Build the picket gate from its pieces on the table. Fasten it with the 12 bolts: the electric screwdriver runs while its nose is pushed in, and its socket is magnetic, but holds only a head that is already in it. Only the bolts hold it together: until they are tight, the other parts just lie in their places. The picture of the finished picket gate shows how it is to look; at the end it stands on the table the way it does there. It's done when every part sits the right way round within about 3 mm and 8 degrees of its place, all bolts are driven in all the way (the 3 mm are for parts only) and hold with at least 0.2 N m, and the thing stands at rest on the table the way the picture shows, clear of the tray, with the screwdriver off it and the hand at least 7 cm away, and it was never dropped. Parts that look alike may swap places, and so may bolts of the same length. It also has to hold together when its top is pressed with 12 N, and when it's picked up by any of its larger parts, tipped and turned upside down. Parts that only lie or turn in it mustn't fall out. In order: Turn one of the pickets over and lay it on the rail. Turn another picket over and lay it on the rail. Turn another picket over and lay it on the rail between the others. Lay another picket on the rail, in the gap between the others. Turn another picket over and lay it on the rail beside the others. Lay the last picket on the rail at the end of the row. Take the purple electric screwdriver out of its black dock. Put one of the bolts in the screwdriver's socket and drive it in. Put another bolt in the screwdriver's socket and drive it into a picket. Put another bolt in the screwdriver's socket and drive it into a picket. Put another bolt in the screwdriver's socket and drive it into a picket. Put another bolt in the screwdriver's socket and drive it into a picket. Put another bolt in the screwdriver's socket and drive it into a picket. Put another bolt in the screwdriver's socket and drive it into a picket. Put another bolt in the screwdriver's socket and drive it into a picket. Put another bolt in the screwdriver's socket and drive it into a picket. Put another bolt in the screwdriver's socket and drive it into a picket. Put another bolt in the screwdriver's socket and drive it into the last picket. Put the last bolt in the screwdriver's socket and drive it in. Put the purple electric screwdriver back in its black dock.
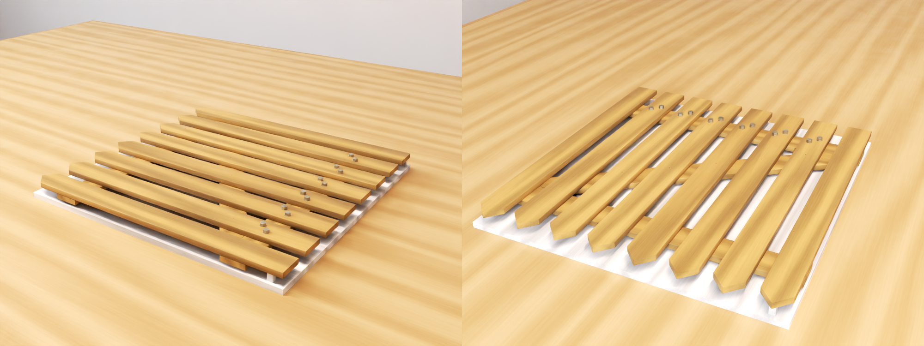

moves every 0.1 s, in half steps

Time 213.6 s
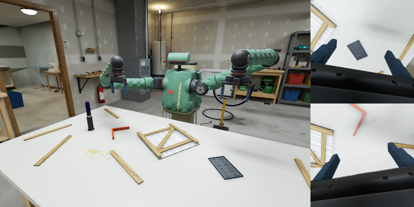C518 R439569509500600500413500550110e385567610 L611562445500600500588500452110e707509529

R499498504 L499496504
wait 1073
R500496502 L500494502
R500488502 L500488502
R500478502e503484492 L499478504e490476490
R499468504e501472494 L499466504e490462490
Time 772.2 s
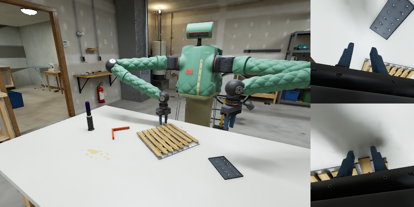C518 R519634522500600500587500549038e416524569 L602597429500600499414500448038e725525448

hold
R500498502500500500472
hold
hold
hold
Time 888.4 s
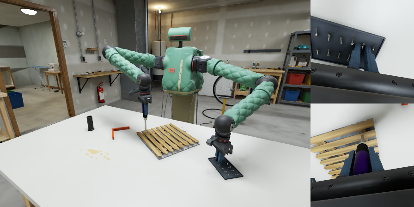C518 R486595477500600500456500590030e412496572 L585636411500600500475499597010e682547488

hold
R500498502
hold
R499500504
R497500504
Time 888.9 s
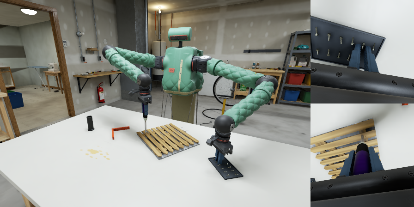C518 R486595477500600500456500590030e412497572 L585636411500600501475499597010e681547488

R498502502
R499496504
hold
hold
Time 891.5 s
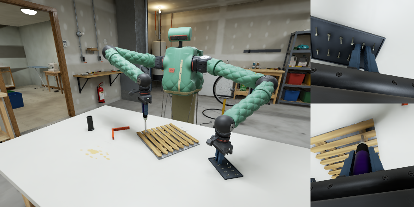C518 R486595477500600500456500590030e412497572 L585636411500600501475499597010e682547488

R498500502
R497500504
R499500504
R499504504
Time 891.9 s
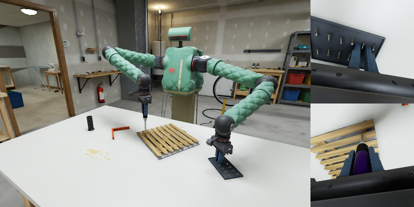C518 R486595477500600500456500590030e412497572 L585636411500600500475499597010e681547488

R499496504
hold
R500496502
hold
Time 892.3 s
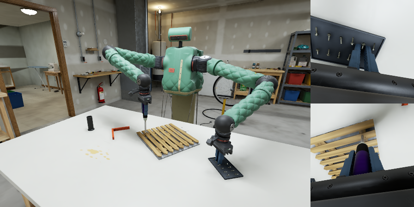C518 R486595477500600500456500590030e412497572 L585636411500600501475499597010e681547488

hold
hold
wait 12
R501494504
hold
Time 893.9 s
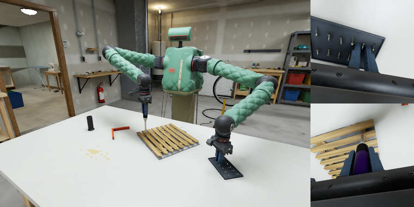C518 R486595477500600500456500590030e412497572 L585636411500600500475499597010e682547488

R501492506
hold
hold
hold
R499498504
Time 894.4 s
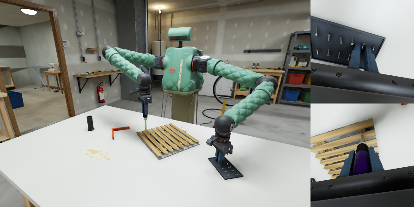C518 R486595477500600500456500590030e412497572 L585636411500600500475499597010e682547488

hold
R499500504
R500500502
R500502502
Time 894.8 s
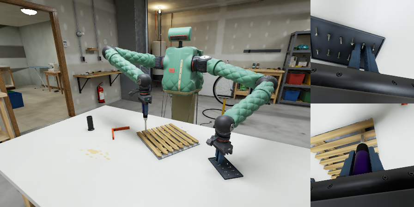C518 R486595477499600500456500590030e412497572 L585636411500600500475499597010e681547488

R499496504
hold
hold
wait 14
R498494502
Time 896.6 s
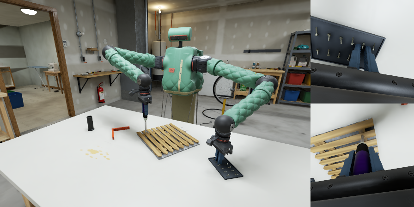C518 R486595477499600500456500590030e411497572 L585636411500600500475499597010e681547488

R498492500
R498492500
hold
hold
hold
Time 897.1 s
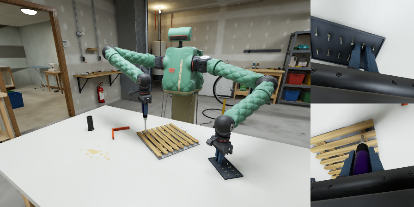C518 R486595477500600500456500590030e412497572 L585636411500600501475499597010e682547488

R498496502
R498498502
R498500502
R499502504
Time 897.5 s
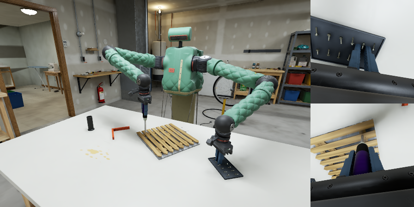C518 R486595477500600500456500590030e412497572 L585636411500600500475499597010e682547488

R499502504
R499496504
hold
hold
hold
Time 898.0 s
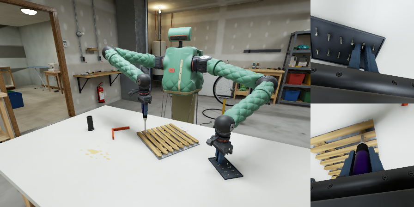C518 R486595477500600500456500590030e411497572 L585636411500600500475499597010e681547488

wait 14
R501494504
R503494505
R503492505
hold
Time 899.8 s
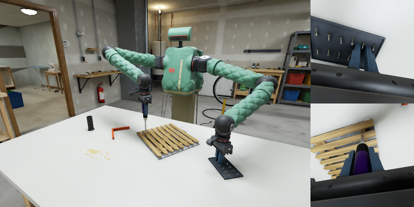C518 R486595477499600500455500590030e412497572 L585636411500600500475499597010e682547488

hold
hold
hold
R500498502
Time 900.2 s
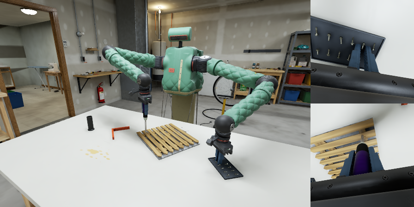C518 R486595477500600500456500590030e411497572 L585636411500600500475499597010e682547488

R500500502
R499502504
R499502504
R499496504
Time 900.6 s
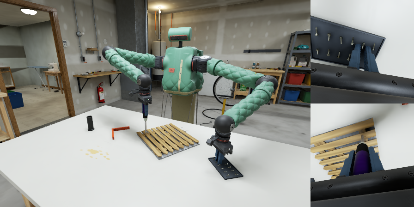C518 R486596477500600500456500590030e411498572 L585636411500600500475499597010e681547488

hold
hold
hold
hold
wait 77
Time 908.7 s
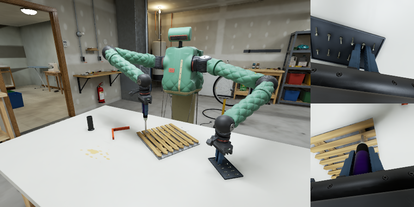C518 R486595477500600500456500590030e411497572 L585636411500600500475499597010e682547488

hold
hold
hold
hold
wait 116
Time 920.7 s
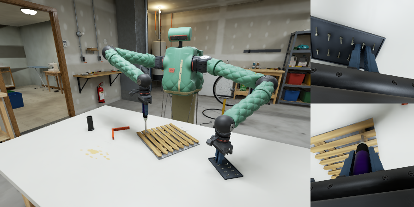C518 R486595477500600500456500590030e411497572 L585636411500600500475499597010e682547488

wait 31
R499492504
R501490504
hold
R500496502
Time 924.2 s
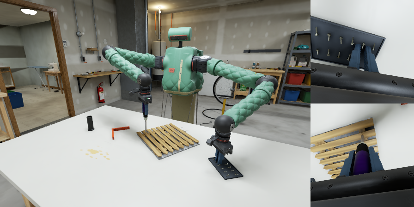C518 R486595477499600500456500590030e411497572 L585636411500600500475499597010e682547488

R500498502
R500500502
R500500502
R500502502
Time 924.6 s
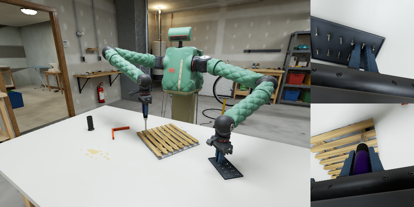C518 R486596477499600500456500590030e412498572 L585636411500600500475499597010e682547488

R500502502
R500500502
R500500502
R500500502
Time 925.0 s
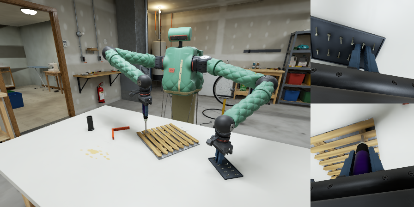C518 R486597477500600500456500590030e412498571 L585636411500600500475499597010e682547488

R498500502
R498498502
R497500504
R499496504
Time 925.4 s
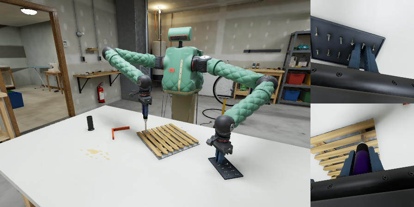C518 R486597477500600500456500590030e412499571 L585636411500600500475499597010e681547488

hold
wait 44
L500498502500500500497
R500498502
R500500502
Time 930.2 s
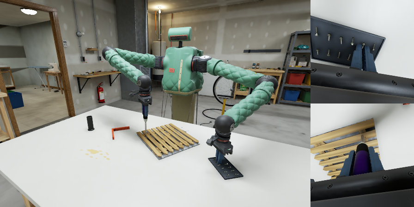C518 R486597477500600500456500590030e412499571 L585636411499600501475499597005e681547488

R500504502 L500498502500500500497
R500506502
R499508504
hold
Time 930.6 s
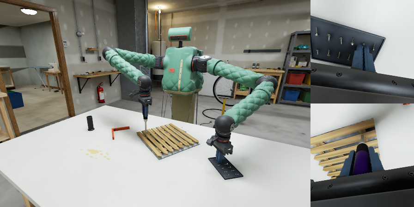C518 R486598477499600500456500590030e412499571 L585636411499600501475499597002e681547488

R499506504
L499496504500500500506
R500506502 L499494504
L500484502
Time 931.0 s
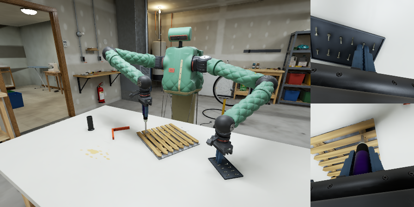C518 R486598477499600500456500590030e412499571 L585636411499600501475499597002e681547488

R499506504 L498472502
L491460505500502502500
L478454510501504508500
L456450517502506514500
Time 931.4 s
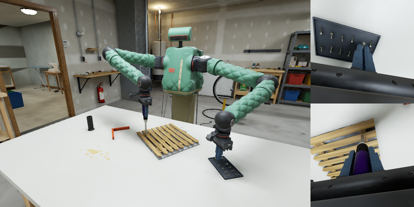C518 R486598477499600500455500590030e412499571 L583630412497600501476498597002e683545488

L435450523502510523500
L416458530503514531500
R499506504 L400466535504516537500
L392474540503516539500
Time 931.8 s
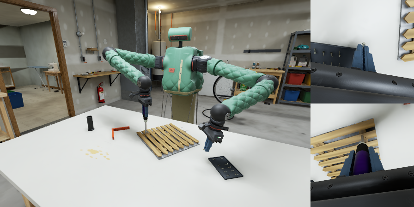C518 R486598477499600500456500590030e412500571 L566621417477597504486493599002e682546488

L390480540501516541500e471528491
R500506502 L390486538501516541500
L392490536499514540500
L392498536497514540500
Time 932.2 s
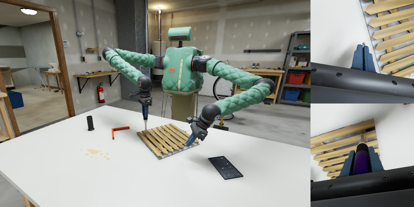C518 R486599477499600500455499590030e412500571 L543618425451587509500490599002e677552487

L394504536497512542500
R499506504 L394512536497512542500
L401518533495512540500e449570499
L411524531494510535500
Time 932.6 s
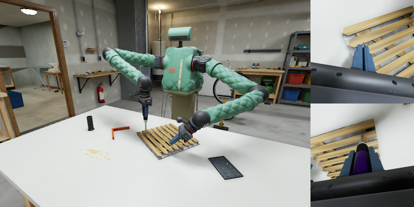C518 R486599477499600500456499590030e412500571 L524620431431572512511493599002e670564487

L433530525495506528500
L457532515497504518500
L478532508498502510500
L493522505
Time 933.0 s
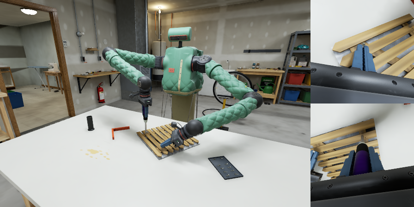C518 R486599477499600500455499590030e412500571 L511628435420559514516499599002e664574488

R499506504 L499516506
L500506502
R499506504 L499504504
hold
